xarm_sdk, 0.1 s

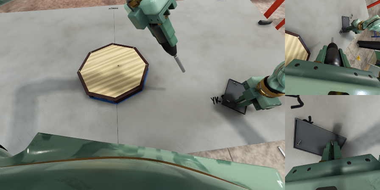R 412 -374 17, 0 0 -100, -97 -24 0, 10. L 456 -19 256, -1 -57 -82, -61 -65 45, 36. Base. Camera 174 8 485, 43 6 -90, 14 -99 0
right.set_servo_cartesian([412.3, -374.4, 16.9, 179.9, -0.2, -76.4])
right.set_gripper_position(77)
left.set_servo_cartesian([456.2, -19.3, 255.8, 151.1, -20.3, -32.7])
left.set_gripper_position(282)
base.move(0.0, 0.0, 0.0)

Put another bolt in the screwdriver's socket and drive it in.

right.set_servo_cartesian([411.6, -374.2, 13.9, 180.0, -0.2, -76.4])
left.set_servo_cartesian([456.0, -19.1, 256.7, 151.0, -20.4, -32.6])
left.set_gripper_position(112)
base.move(-0.1, 0.0, 0.0)
